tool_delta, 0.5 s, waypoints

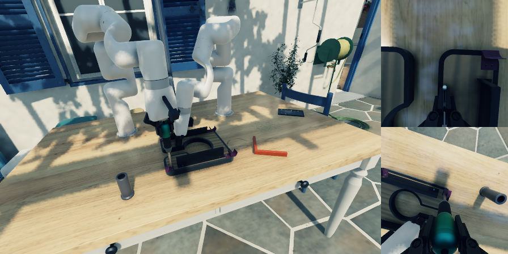R -115 277 542, 0 100 0, -84 0 -54, 36. L -93 434 705, -22 97 -7, -29 0 96, 2. Camera 487, -4 46 89, 100 8 0

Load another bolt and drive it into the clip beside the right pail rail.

R501500496500499500464 L497500502500500500498
